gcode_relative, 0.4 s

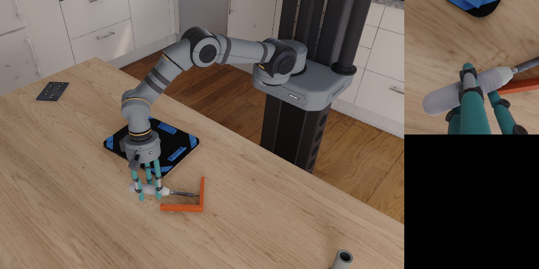R 690 -54 798, 11 18 -98, -98 21 -7, 45. Base. Camera 1122 574 1651, -56 -53 -64, -68 73 0

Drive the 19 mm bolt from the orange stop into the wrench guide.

G91 G1 X-0.1 Y-0.4 Z-1.5 A0.0 B0.0 C0.0 S30.3
